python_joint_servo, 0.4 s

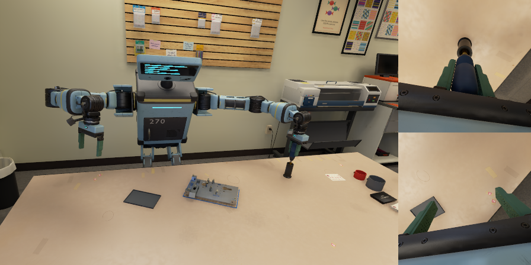R joints 143 71 -102 118 92 -96 91, 453 -382 232, 12 -12 -98, -71 -70 0, 110. L joints 129 74 -100 56 -87 91 82, 472 688 163, 0 0 -100, -98 -18 0, 34. Torso joints 379. Base. Camera 1467 -185 731, -89 27 -38, 26 96 7
right.servo_j([2.499, 1.238, -1.786, 2.053, 1.600, -1.672, 1.581])
right.gripper.move(0.110)
left.servo_j([2.249, 1.289, -1.751, 0.978, -1.522, 1.583, 1.433])
left.gripper.move(0.034)
torso.move(0.379)
base.move(0.000, 0.000, 0.000)

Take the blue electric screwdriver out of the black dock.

right.servo_j([2.507, 1.239, -1.792, 2.052, 1.602, -1.671, 1.579])
left.servo_j([2.388, 1.243, -1.707, 0.993, -1.573, 1.754, 1.486])
left.gripper.move(0.000)
torso.move(0.378)
